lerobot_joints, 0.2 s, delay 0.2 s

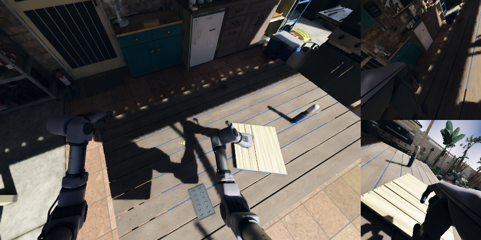R joints 17 -3 71 -50 -86 98, 513 -376 838, 11 -17 -98, -4 -99 16, 30, tips 16 15 109, 24 78 110, 5 44 74, -11 40 66, -27 38 59. L joints 18 28 107 32 -85 0, 545 384 989, 0 0 -100, -98 17 0, 30, tips 15 -15 109, 24 -78 109, 5 -44 74, -11 -40 66, -27 -38 59. Torso joints 578. Base. Head 0 60. Camera 227 0 1595, 50 0 -87, 0 -100 0
{"right_j1.pos": 17.3, "right_j2.pos": -3.2, "right_j3.pos": 71.4, "right_j4.pos": -50.2, "right_j5.pos": -86.3, "right_j6.pos": 97.6, "right_grip.pos": 32, "right_thumb_x.pos": 15.7, "right_thumb_y.pos": 15.2, "right_thumb_z.pos": 108.7, "right_index_x.pos": 23.7, "right_index_y.pos": 77.6, "right_index_z.pos": 109.6, "right_middle_x.pos": 5.0, "right_middle_y.pos": 43.5, "right_middle_z.pos": 74.1, "right_ring_x.pos": -11.3, "right_ring_y.pos": 40.1, "right_ring_z.pos": 66.1, "right_little_x.pos": -27.0, "right_little_y.pos": 37.6, "right_little_z.pos": 59.4, "left_j1.pos": 17.5, "left_j2.pos": 28.0, "left_j3.pos": 107.1, "left_j4.pos": 32.5, "left_j5.pos": -85.3, "left_j6.pos": -0.4, "left_grip.pos": 32, "left_thumb_x.pos": 15.1, "left_thumb_y.pos": -15.3, "left_thumb_z.pos": 108.8, "left_index_x.pos": 23.8, "left_index_y.pos": -78.0, "left_index_z.pos": 109.5, "left_middle_x.pos": 5.0, "left_middle_y.pos": -43.5, "left_middle_z.pos": 74.1, "left_ring_x.pos": -11.3, "left_ring_y.pos": -40.2, "left_ring_z.pos": 65.6, "left_little_x.pos": -27.1, "left_little_y.pos": -37.7, "left_little_z.pos": 59.1, "t1.pos": 578.3, "forward.pos": 0.0, "left.pos": 0.0, "turn_left.pos": 0.0, "pan.pos": -0.1, "tilt.pos": 60.0}

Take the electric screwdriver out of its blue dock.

{"right_j1.pos": 13.3, "right_j2.pos": -1.9, "right_j3.pos": 82.1, "right_j4.pos": -46.1, "right_j5.pos": -80.1, "right_j6.pos": 79.2, "right_grip.pos": 32, "right_thumb_x.pos": 15.8, "right_thumb_y.pos": 15.1, "right_thumb_z.pos": 108.6, "right_index_x.pos": 24.4, "right_index_y.pos": 77.7, "right_index_z.pos": 109.6, "right_middle_x.pos": 5.0, "right_middle_y.pos": 43.7, "right_middle_z.pos": 73.6, "right_ring_x.pos": -11.4, "right_ring_y.pos": 40.1, "right_ring_z.pos": 66.2, "right_little_x.pos": -27.1, "right_little_y.pos": 37.6, "right_little_z.pos": 59.5, "left_j1.pos": 17.5, "left_j2.pos": 28.0, "left_j3.pos": 107.2, "left_j4.pos": 32.4, "left_j5.pos": -85.3, "left_j6.pos": -0.4, "left_grip.pos": 32, "left_thumb_x.pos": 15.1, "left_thumb_y.pos": -14.7, "left_thumb_z.pos": 108.5, "left_index_x.pos": 23.3, "left_index_y.pos": -78.1, "left_index_z.pos": 109.5, "left_middle_x.pos": 5.0, "left_middle_y.pos": -43.6, "left_middle_z.pos": 74.1, "left_ring_x.pos": -11.5, "left_ring_y.pos": -40.1, "left_ring_z.pos": 65.6, "left_little_x.pos": -27.1, "left_little_y.pos": -37.7, "left_little_z.pos": 59.2, "t1.pos": 578.3, "forward.pos": 0.0, "left.pos": -0.2, "turn_left.pos": 0.0, "pan.pos": -0.1, "tilt.pos": 60.0}
